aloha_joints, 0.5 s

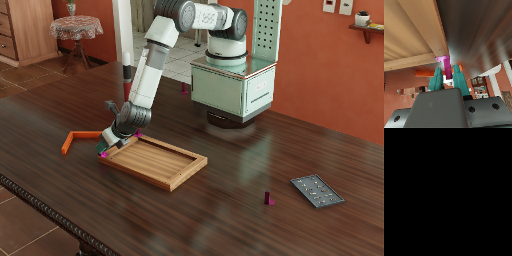R joints -10 67 -5 85 -58 49 -39, 547 -121 61, 6 -70 -71, 100 9 0, 22. Camera 1365 983 815, -67 -58 -46, -65 76 0
[-0.178, 1.171, -0.085, 1.483, -1.021, 0.853, -0.673, 0.23]

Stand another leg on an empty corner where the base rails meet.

[-0.179, 1.149, -0.083, 1.498, -1.017, 0.859, -0.680, 0.23]
